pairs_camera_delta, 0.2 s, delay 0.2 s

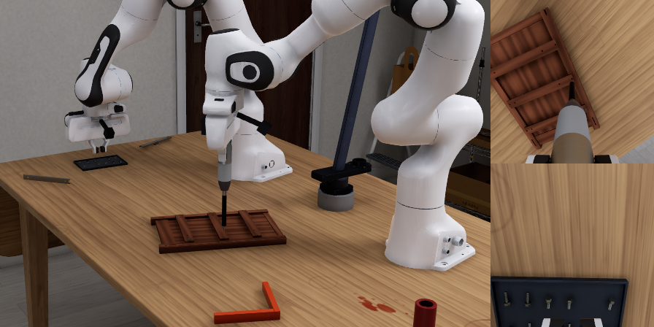R -455 -46 2434, 2 97 25, -86 15 -49, 11. L -48 -25 1817, -1 95 31, -19 30 -94, 32. Camera 774, 2 -95 -31

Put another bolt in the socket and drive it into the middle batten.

R: position x=-9 y=+9 z=+28 rotation rx=+3.3 ry=-0.2 rz=+2.1 | L: position x=+0 y=-1 z=+0 grip=-32
